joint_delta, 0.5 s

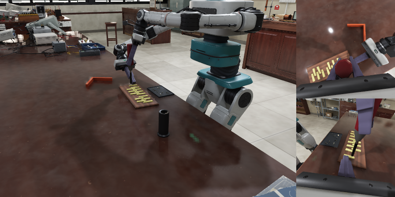R joints 52 49 -68 73 -53 66 -92, 489 -162 28, -4 82 -57, 100 6 0, 0. L joints 91 -8 -89 69 -106 81 -121, 521 -139 155, 32 -11 -94, -34 -94 0, 33. Torso joints 323. Base. Camera 973 1037 489, -40 -82 -40, -90 44 0

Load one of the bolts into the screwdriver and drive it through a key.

R500500498500497499501500 L497501498503498498503467 B500500500
